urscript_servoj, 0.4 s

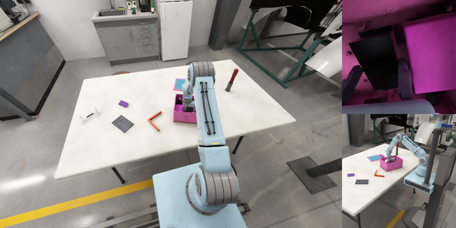R joints 11 61 -2 86 -7 50 -9, 600 -104 817, -16 7 -99, 35 94 2, 67. Torso joints 583. Base. Camera 14 166 1564, 61 -16 -78, -25 -97 0
servoj([0.1857, 1.0670, -0.0313, 1.4987, -0.1288, 0.8764, -0.1596])
rq_move(19)
set_torso([0.583])
set_base([0.000, 0.000, 0.0000])

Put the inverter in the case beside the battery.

servoj([0.1814, 1.0408, -0.0339, 1.5033, -0.1364, 0.9024, -0.1635])
